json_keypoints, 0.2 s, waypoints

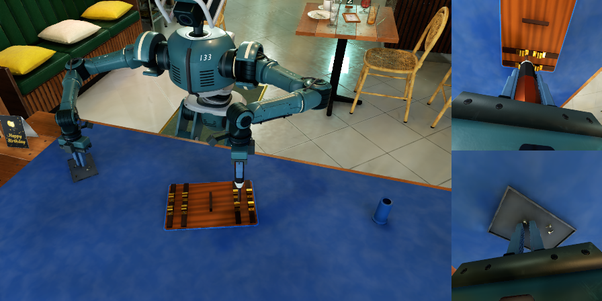R 448 -379 776, 7 1 -100, -5 100 0, 12. L 463 295 931, 0 -1 -100, -97 -26 0, 30. Base. Camera 1201 518 1663, -72 -26 -64, -32 95 -3
{"right": {"points": [439.0, -380.1, 895.4, 448.8, -395.4, 775.7, 447.1, -363.4, 775.8]}, "left": {"points": [462.7, 295.5, 1050.5, 438.4, 288.1, 930.5, 487.2, 301.3, 930.5]}, "base": [0.0, 0.0, 0.000]}

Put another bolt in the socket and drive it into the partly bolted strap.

{"right": {"points": [438.8, -380.1, 894.4, 448.5, -389.4, 774.7, 447.4, -369.3, 774.7]}, "left": {"points": [462.7, 295.3, 1051.4, 453.2, 291.9, 931.4, 472.5, 297.1, 931.4]}, "base": [0.0, -0.4, 0.000]}
